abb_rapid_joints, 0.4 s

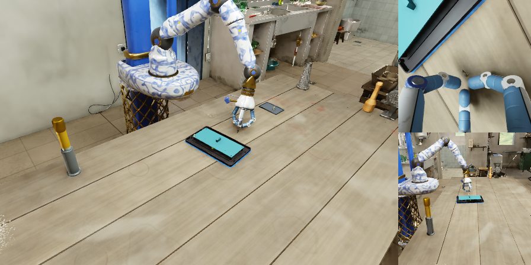R joints -28 49 -9 101 -26 31 -73, 537 91 26, 15 -30 -94, -44 83 -34, 14, tips 0 -15 133, 13 7 133, -13 7 133. Torso joints 531. Base. Camera 1141 -741 679, -60 56 -57, 67 75 4
MoveAbsJ [-27.8,49.2,-8.9,101.3,-26.4,30.7,-72.5], vmax, fine, tool0;
g_MoveTo 13.6;
Set_thumb [0.0,-14.9,132.5];
Set_index [12.8,7.4,132.5];
Set_middle [-12.9,7.3,132.8];
Set_torso [530.5];
Set_base [0.0,0.0,0.0];

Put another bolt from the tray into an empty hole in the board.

MoveAbsJ [-27.4,51.4,-9.5,101.6,-27.2,28.1,-71.9], vmax, fine, tool0;
g_MoveTo 13.7;
Set_thumb [0.0,-15.0,132.6];
Set_index [13.0,7.5,132.7];
Set_middle [-12.6,7.5,132.4];
